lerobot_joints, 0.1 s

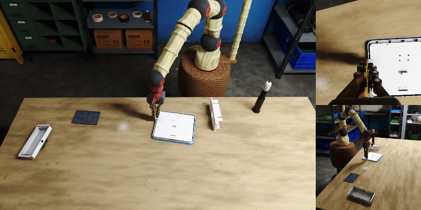R joints 36 3 54 69 0 54 154, 499 -345 813, -1 0 -100, 17 98 0, 1. Torso joints 61. Base. Camera 1380 -332 1893, -66 0 -75, 0 100 0
{"j1.pos": 36.4, "j2.pos": 2.9, "j3.pos": 54.2, "j4.pos": 68.9, "j5.pos": 0.1, "j6.pos": 54.0, "j7.pos": 153.8, "grip.pos": 1, "t1.pos": 61.1, "forward.pos": 0.0, "left.pos": 0.0, "turn_left.pos": 0.0}

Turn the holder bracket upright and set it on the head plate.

{"j1.pos": 36.4, "j2.pos": 2.9, "j3.pos": 54.2, "j4.pos": 68.9, "j5.pos": 0.1, "j6.pos": 54.1, "j7.pos": 153.8, "grip.pos": 12, "t1.pos": 61.1, "forward.pos": 0.0, "left.pos": 0.0, "turn_left.pos": 0.0}
